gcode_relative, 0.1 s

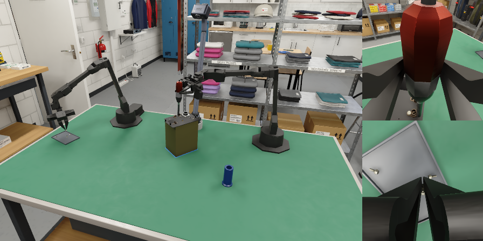R 343 -720 810, -2 7 -100, -74 67 6, 2. L 231 -35 1082, 80 -53 -29, -55 -84 2, 33. Camera 1341 318 1507, -85 -26 -45, -29 96 0

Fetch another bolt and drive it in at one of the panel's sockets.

T1 G91 G1 X3.8 Y20.9 Z3.5 A2.1 B0.2 C1.7 S0.0
T2 G91 G1 X0.0 Y0.0 Z0.0 A0.0 B0.0 C0.0 S22.5
